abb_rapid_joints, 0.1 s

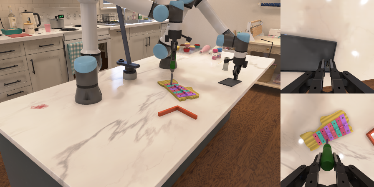R joints 39 2 108 109 90 7, 348 -9 216, 0 0 -100, 53 -85 0, 29. L joints -10 23 113 135 99 -10, 607 421 35, -4 15 -99, 0 99 15, 11. Camera 979 -1115 516, -57 72 -39, 78 62 1
T_ROB_R: MoveAbsJ [39.5,2.0,107.5,109.4,89.9,7.5], vmax, fine, tool0;
T_ROB_R: g_MoveTo 28.8;
T_ROB_L: MoveAbsJ [-10.2,23.1,112.6,135.3,98.9,-9.9], vmax, fine, tool0;
T_ROB_L: g_MoveTo 10.7;

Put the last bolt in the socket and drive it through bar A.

T_ROB_R: MoveAbsJ [39.5,2.0,107.7,109.6,89.9,7.5], vmax, fine, tool0;
T_ROB_R: g_MoveTo 0.0;
T_ROB_L: MoveAbsJ [-10.3,23.5,112.9,136.0,98.9,-10.0], vmax, fine, tool0;
